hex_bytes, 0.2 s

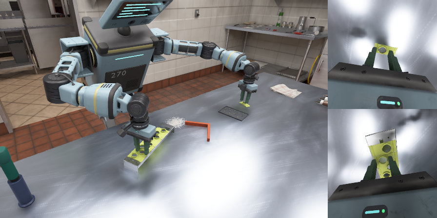R -88 540 612, 1 100 0, -87 0 49, 33. L 518 574 1125, 0 100 0, 40 0 -92, 33. Base. Camera 601, 0 49 87, 100 0 0

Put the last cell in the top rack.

80881775B800800800B2B807805860800800800B2D800800800
